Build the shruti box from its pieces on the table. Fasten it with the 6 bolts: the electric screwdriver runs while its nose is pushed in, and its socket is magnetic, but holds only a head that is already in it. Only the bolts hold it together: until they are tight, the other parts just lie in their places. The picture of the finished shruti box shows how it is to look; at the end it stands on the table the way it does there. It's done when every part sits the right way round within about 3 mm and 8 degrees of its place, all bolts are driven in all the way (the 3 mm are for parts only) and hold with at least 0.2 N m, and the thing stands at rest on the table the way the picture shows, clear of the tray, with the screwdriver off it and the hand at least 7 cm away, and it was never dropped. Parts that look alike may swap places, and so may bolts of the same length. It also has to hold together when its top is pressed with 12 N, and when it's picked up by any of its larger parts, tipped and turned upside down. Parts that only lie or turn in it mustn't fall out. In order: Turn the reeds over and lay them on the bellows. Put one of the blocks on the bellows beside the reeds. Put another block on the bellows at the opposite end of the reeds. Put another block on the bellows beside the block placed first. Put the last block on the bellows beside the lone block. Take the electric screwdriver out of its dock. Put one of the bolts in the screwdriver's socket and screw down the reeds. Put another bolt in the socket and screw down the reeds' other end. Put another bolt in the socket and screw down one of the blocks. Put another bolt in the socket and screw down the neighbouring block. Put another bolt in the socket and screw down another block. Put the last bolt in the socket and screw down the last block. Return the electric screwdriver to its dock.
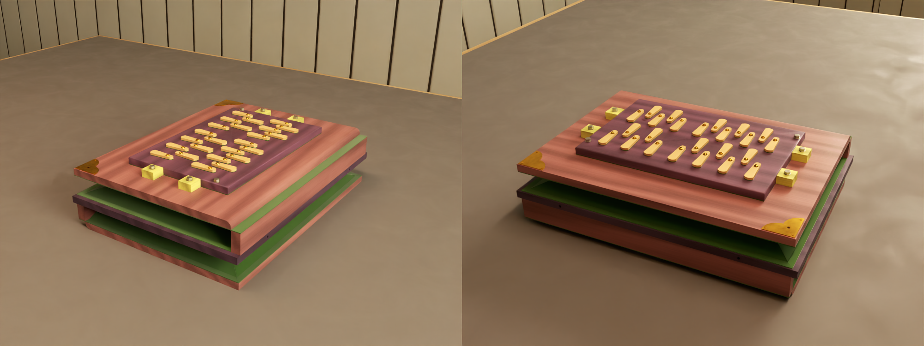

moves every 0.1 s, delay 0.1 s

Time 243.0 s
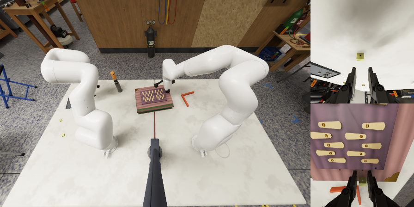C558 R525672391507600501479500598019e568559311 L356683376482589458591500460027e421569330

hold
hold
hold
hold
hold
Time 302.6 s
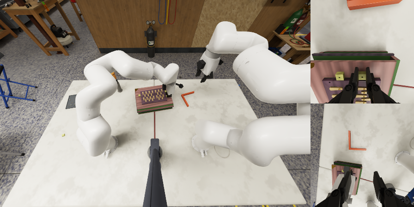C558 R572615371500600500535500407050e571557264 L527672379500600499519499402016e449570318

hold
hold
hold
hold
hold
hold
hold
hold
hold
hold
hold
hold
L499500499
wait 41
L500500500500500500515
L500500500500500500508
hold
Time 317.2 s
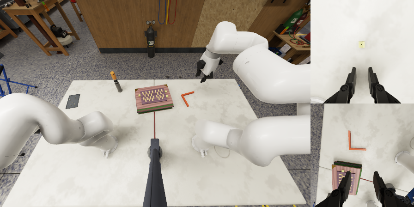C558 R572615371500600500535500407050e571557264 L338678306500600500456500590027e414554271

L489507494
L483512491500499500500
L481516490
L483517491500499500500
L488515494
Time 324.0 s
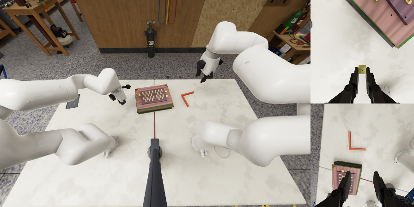C558 R572615371500600500535500407050e571557264 L438661354499600499575500434016e397558264

L546506523500533498500
L544506522501531499500
L541506519501528499500
L530505514500521499500
L520503510500514499500
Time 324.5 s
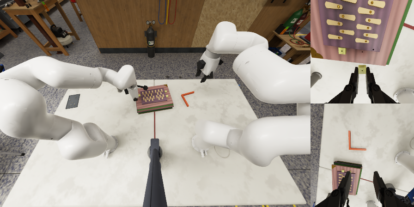C558 R572615371500600500535500407050e571557264 L461664365500600499528500404016e410553285

L510501505501507499500
hold
hold
L500500500
hold
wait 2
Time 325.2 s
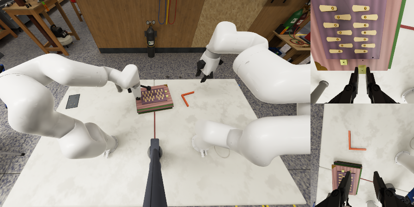C558 R572615371500600500536500407050e571557264 L465665367500600500519500402016e414553288

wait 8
L500502500
L500504500
L500505500
L501505500
L501505499
L501506499
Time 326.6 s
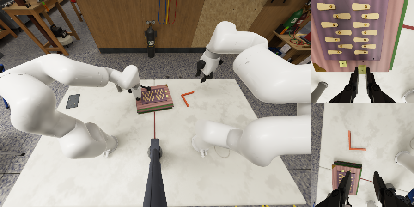C558 R572615371500600500535500407050e571557264 L465667367500600500519500402016e415553289

L501505500
L500505500
L500504500
L500505500
L500505500
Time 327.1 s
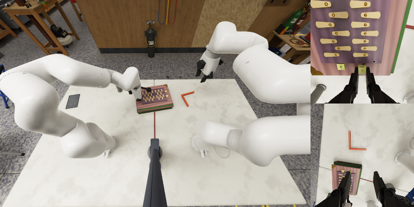C558 R572615371500600500535500407050e571557264 L465669367500600500519500402016e417553290

L500505500
L500504500
L499504500
L499503500
L499503500
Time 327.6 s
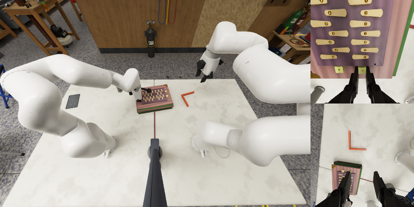C558 R572615371500600500535500407050e571557264 L465672367500600500519500402016e418553292

L500500500
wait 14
L501500500
hold
L501500500
hold
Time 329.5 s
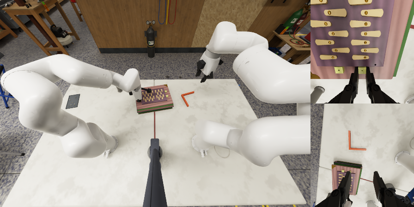C558 R572615371500600500535500407050e571557264 L465672367500600500519500402016e419554292

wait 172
L500500500500500500515
L500500500500500500508
hold
hold
hold
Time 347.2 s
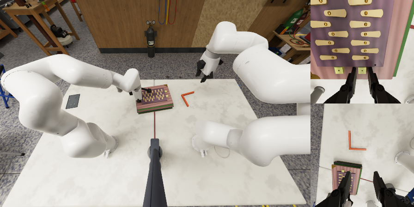C558 R572615371500600500535500407050e571557264 L466672367500600500519500402026e419554292

L500494500
L500487500500500500536
L496476502499501498500
L490470503498502496500
L476473507498504491500
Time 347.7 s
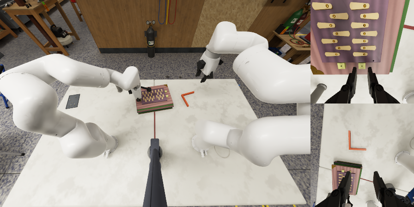C558 R572615371500600500535500407050e571557264 L465667367501600499518499402028e415553289

L462483509497507487500
L453490511496508484500
L455490511497509482500
L454490511498508482500
L454489510498508482500
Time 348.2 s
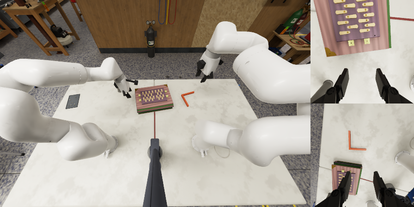C558 R572615371500600500535500407050e571557264 L446657372525597494505492400060e404554282

L453490510498508482500e498500512
L453491510499508482500
L453492510499508482500
L454490511500507482500
L457490516501504479500e560519582
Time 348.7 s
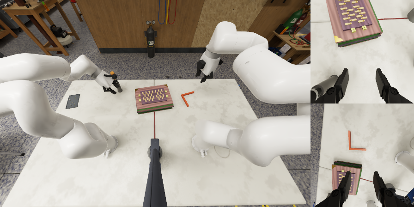C558 R572615371500600500535500407050e571557264 L420652377555583486487492401060e407554291

L460494522502502476500
L465505528501499471500
L471511534499495468500
L480516537497491466500
L487518539497490467500e448560545
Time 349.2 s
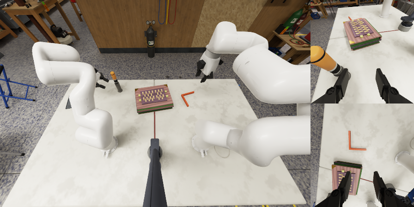C558 R572615371500600500535500407050e571557264 L400650390585552488485502401060e415572334

L490518537496490469500
L494515531496492473500
L496511522497494480500
L501507513498496488500
L503502507500498494500
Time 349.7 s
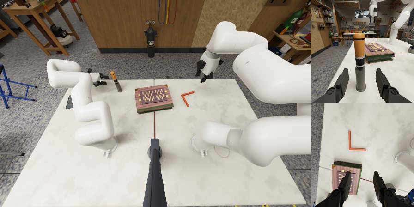C558 R572615371500600500536500407050e571557264 L395657408600505499499501400060e393599348

L503503502
L503501500
hold
L501501500499500500500
hold
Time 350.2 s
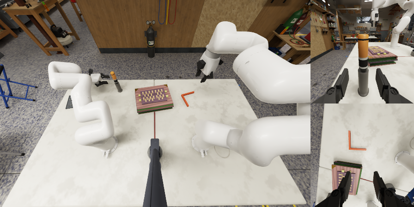C558 R572615371500600500535500407050e571557264 L396658410600500501501501400060e391601349

hold
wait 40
L501500500500500500488
L507501499
L514501499
L522501499
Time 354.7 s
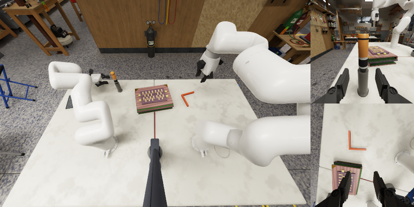C558 R572615371500600500535500407050e571557264 L397658409600500501501500400054e392600349

L526501498e520489501
L527501498
L523499500
L517499501
L513500500
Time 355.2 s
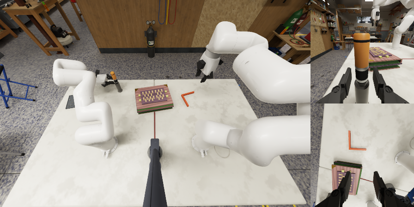C558 R572615371500600500536500407050e571557264 L410658409600500501501500400048e401595349

L508501500
L505500500
L502500500
hold
hold
